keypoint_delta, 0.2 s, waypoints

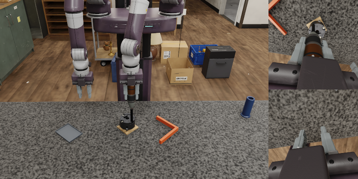R -247 616 943, 0 100 1, -100 0 -2, 36. L -13 543 824, 1 100 0, -100 1 -3, 37. Base. Camera 748, 0 53 85, 100 0 0

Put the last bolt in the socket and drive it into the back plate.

R500500500 L501503501509500501489501501 B500500500
